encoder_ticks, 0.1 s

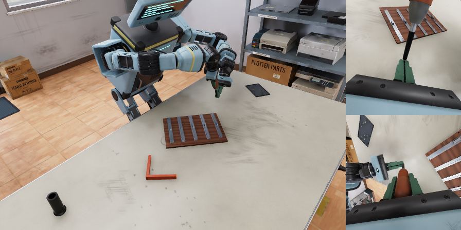R joints 133 9 -101 83 121 -63 46, 492 90 193, -14 41 -90, 33 -84 -43, 30. L joints 80 62 -69 115 97 -42 141, 469 163 60, 18 -73 -65, -97 -25 0, 2. Torso joints 371. Base. Camera 1162 -927 851, -57 58 -59, 74 67 -5
3556,2152,901,2989,3420,1328,2568,30,2962,2757,1264,3359,3150,1572,3651,2,371,0,0,2048

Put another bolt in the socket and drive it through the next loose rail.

3569,2165,910,3020,3399,1335,2372,0,2975,2762,1268,3370,3151,1568,3662,0,364,0,0,2048
